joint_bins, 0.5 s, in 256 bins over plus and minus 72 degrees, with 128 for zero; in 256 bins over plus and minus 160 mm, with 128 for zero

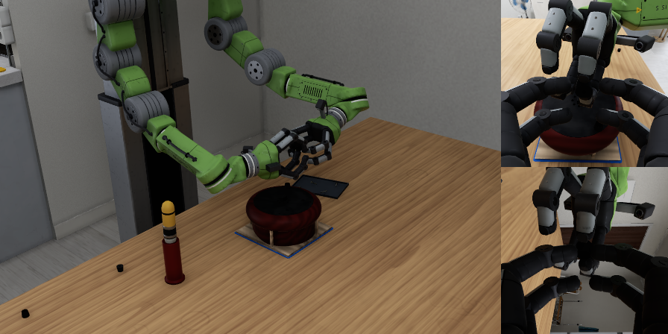R joints 6 -13 48 48 120 -95 -70, 534 1 208, 29 96 -1, -1 1 100, 11, tips 19 -13 131, 18 13 131, -18 12 130, -18 -13 130. L joints 5 -7 54 40 110 -115 34, 514 -3 189, 1 -95 -31, -100 -1 0, 26, tips 18 21 131, 18 -21 131, -18 -20 130, -18 21 130. Torso joints 746. Base. Camera 1486 -1151 883, -64 64 -43, 72 69 -4

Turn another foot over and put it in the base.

129 127 129 129 127 127 129 16 128 128 128 128 128 128 128 128 128 128 128 128 135 129 128 125 132 119 130 53 128 128 128 128 128 128 128 128 128 128 128 128 128 128 128 128
